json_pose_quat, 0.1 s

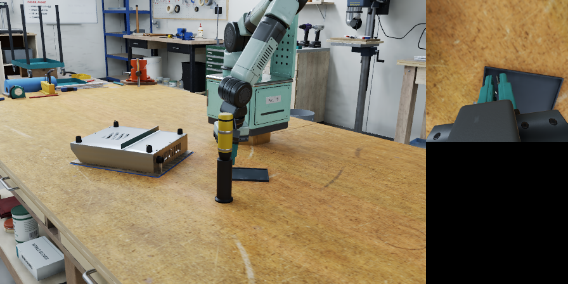R 291 230 797, -9 -20 -98, -91 42 0, 11. Camera 1094 1133 1217, -61 -74 -29, -78 63 1
{"arm": {"position": [0.291, 0.230, 0.797], "rotation": [0.092, 0.533, -0.839, 0.059], "gripper": 0.011}}

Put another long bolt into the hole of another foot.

{"arm": {"position": [0.292, 0.230, 0.795], "rotation": [0.090, 0.534, -0.839, 0.057]}}
